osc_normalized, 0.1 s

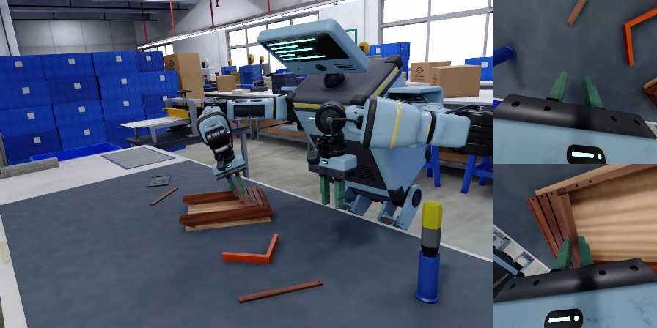R 461 -155 83, -25 13 -96, 83 -49 -28, 15. L 489 290 172, 0 0 -100, 0 -100 0, 30. Base. Camera 1133 848 513, -56 -79 -27, -80 59 -8

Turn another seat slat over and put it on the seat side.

[0.000, 0.000, 0.000, 0.000, 0.000, 0.000, 0.85, 0.000, 0.000, 0.000, 0.000, 0.000, 0.000, 0.45, 0.000, 0.000, 0.000]
